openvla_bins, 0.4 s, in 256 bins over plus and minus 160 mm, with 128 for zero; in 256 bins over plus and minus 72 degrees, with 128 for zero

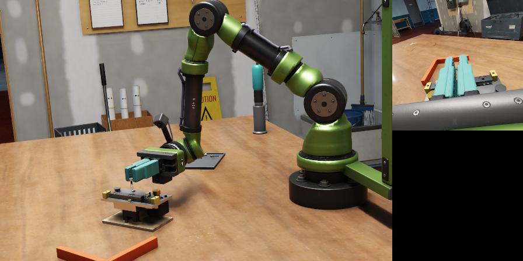R -128 90 1259, -53 22 -82, -84 -6 53, 8. Camera 455, -7 -97 -22

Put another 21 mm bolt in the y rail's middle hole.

126 131 126 128 128 128 1
